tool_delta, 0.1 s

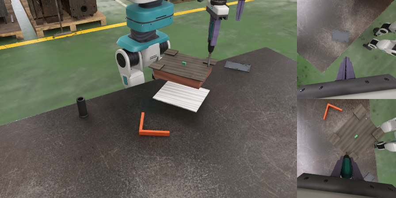R 284 486 1097, -1 100 -1, -15 0 99, 26. L 539 540 1556, 0 100 1, -99 0 16, 2. Base. Camera 802, 0 59 81, 100 0 0

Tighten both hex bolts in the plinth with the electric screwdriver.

R499500501500499500490 L500499500500500500498 B500500500
